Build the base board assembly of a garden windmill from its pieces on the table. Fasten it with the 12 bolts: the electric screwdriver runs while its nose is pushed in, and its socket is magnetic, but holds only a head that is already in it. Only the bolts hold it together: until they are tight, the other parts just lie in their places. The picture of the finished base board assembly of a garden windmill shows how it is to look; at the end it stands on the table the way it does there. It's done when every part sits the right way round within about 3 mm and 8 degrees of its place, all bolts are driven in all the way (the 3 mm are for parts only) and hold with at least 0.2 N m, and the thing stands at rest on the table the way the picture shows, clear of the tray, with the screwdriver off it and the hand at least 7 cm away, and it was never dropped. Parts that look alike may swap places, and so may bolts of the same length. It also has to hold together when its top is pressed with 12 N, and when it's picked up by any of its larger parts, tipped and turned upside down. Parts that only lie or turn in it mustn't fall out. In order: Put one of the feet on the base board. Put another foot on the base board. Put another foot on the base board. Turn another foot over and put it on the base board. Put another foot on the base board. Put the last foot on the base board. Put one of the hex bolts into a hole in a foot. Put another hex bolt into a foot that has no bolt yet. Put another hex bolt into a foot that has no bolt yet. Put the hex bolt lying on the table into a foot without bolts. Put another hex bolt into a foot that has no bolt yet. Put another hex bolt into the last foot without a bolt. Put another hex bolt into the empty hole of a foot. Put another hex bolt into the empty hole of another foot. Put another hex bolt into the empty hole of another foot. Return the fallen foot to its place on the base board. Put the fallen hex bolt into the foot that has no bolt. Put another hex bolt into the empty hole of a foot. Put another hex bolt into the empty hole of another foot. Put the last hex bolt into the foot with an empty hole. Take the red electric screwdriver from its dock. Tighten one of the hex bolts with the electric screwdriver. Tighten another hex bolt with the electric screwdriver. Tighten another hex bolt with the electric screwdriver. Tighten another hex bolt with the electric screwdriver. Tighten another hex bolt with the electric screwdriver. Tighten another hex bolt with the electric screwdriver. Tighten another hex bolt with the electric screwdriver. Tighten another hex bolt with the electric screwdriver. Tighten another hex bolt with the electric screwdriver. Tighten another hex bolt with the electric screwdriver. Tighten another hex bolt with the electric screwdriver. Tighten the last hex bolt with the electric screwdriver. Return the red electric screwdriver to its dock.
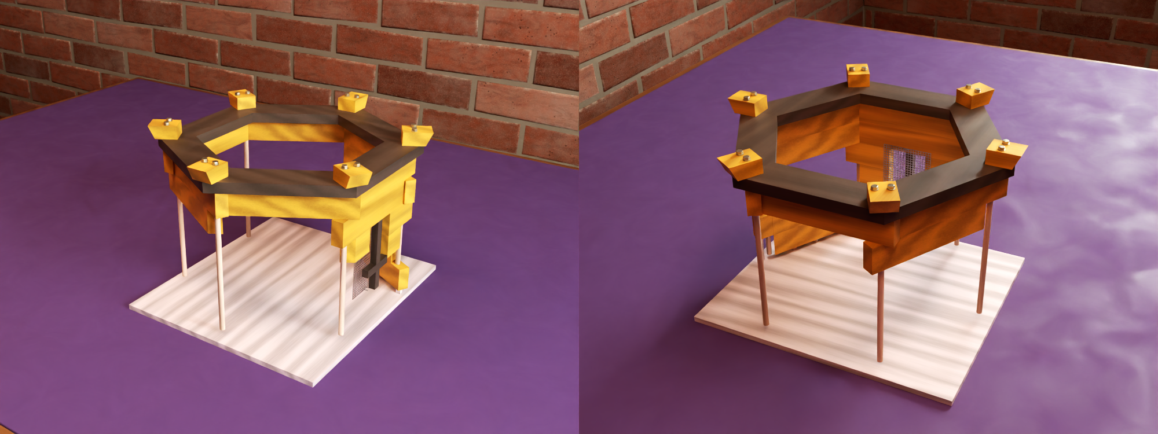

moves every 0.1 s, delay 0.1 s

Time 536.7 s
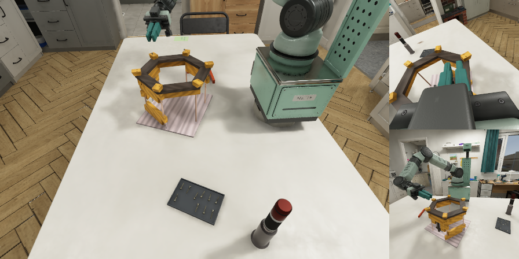C546 R459576443485532407402509519010e532509486

R502500451513493493500
R501503451513494494500
R501505452513494495500
R501506452513494497500
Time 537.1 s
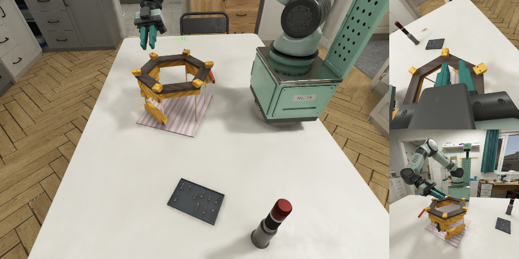C546 R460576421499551414402517511020e527499470

R502508453512495497500
R504509453512495498500
R505510452512495498500
R507512452512495499500
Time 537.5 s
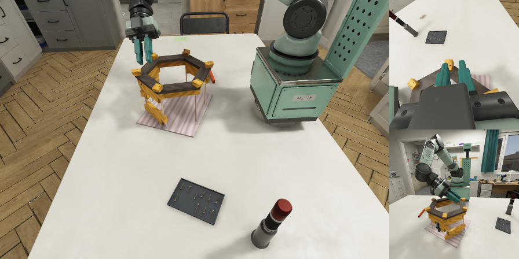C546 R461580400509566425402521506020e522495455

R510514454512496500500e495494457
R512514454513496500500
R512514457512496501500
R514516457512495501500
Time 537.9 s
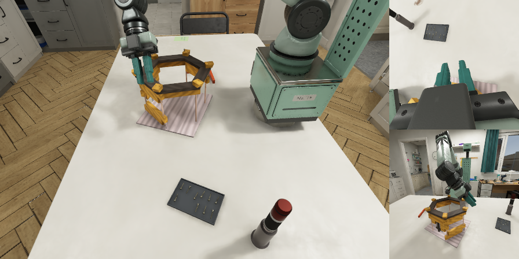C546 R465585379515578440402521503020e519492436

R515518456512495502500
R515520458512495503500
R515522459512495503500
R515524460512496503500
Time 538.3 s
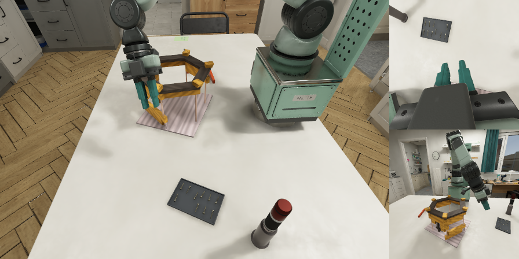C546 R471593360517588456402519499020e518493418

R515526461512496504500
R516528462512495505500
R515528465512495505500
R513530466511495506500
